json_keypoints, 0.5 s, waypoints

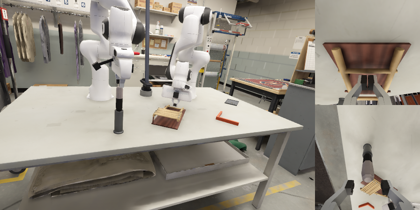R 572 -309 237, -1 1 -100, -100 -7 1, 50. L 355 91 45, 18 -15 -97, 61 79 -1, 2. Camera 1292 -425 406, -87 36 -33, 35 93 10
{"right": {"points": [573.0, -309.2, 356.9, 606.8, -306.2, 236.6, 537.2, -310.9, 237.2]}, "left": {"points": [333.6, 108.2, 161.8, 361.9, 99.5, 45.1, 348.6, 82.0, 45.2]}}

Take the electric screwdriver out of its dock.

{"right": {"points": [571.6, -308.5, 314.5, 605.8, -306.4, 194.3, 536.0, -309.4, 194.7]}, "left": {"points": [333.4, 108.3, 162.1, 363.0, 101.1, 45.3, 347.2, 80.5, 45.5]}}
